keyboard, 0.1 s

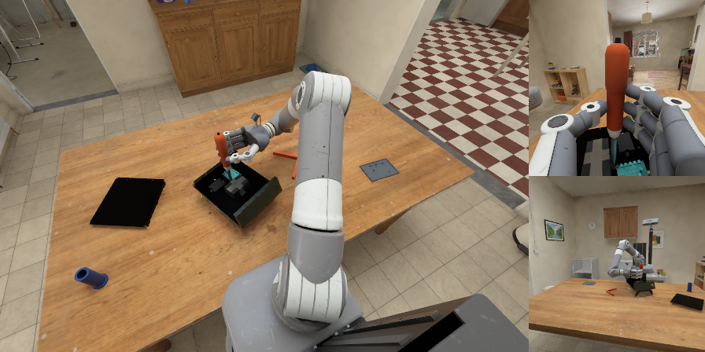R -131 555 527, -76 1 -65, -65 11 76, 23, tips 0 -26 175, 30 20 177, 0 20 178, -30 20 178. Base. Camera 776, 0 79 62, 100 0 0

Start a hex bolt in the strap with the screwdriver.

> x15
